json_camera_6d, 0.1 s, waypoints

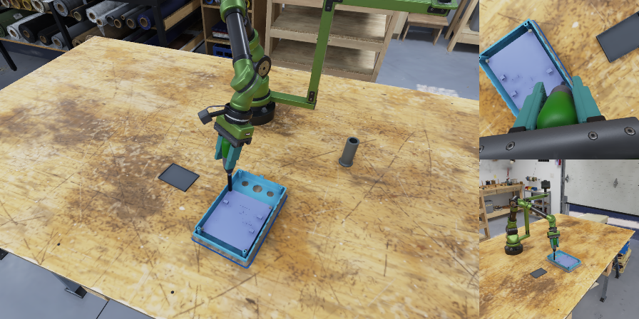R -39 0 773, -25 81 53, -63 -55 55, 37. Camera 1481, -2 -70 -72
{"arm": {"position": [-0.039, 0.000, 0.773], "rotation": [-0.739, 0.198, -0.644, -0.627, -0.551, 0.550], "gripper": 0.037}}

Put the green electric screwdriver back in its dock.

{"arm": {"position": [-0.031, -0.029, 0.748], "rotation": [-0.741, 0.202, -0.641, -0.627, -0.552, 0.550], "gripper": 0.027}}
